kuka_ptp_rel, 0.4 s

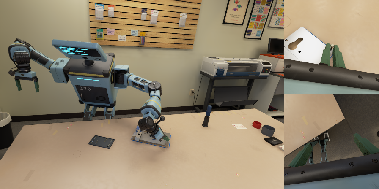R joints 9 128 36 117 126 -82 43, 415 -311 291, 0 0 -100, 0 -100 0, 110. L joints 120 60 -112 75 -123 100 -53, 491 630 68, -27 70 -66, 94 33 -4, 8. Torso joints 357. Base. Camera 1389 478 731, -92 -3 -38, -7 100 7

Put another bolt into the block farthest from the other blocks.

L: PTP_REL {A1 -0.23, A2 -0.09, A3 -0.02, A4 -0.11, A5 0.00, A6 -0.18, A7 0.14}
L: GRIP(6.4)
